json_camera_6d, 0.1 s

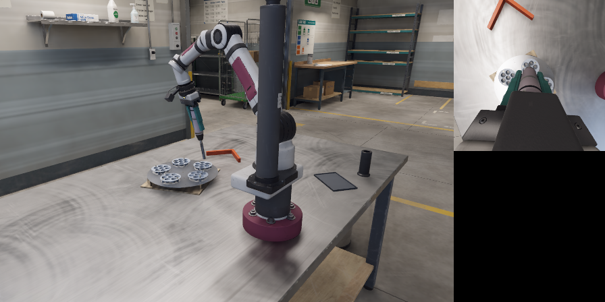R -109 -94 1235, 25 87 43, 62 20 -76, 32. Camera 510, -1 -94 -33
{"arm": {"position": [-0.109, -0.094, 1.235], "rotation": [0.744, -0.455, 0.489, 0.621, 0.200, -0.758], "gripper": 0.032}}

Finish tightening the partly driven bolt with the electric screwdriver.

{"arm": {"position": [-0.108, -0.099, 1.249], "rotation": [0.768, -0.359, 0.531, 0.625, 0.238, -0.743], "gripper": 0.000}}
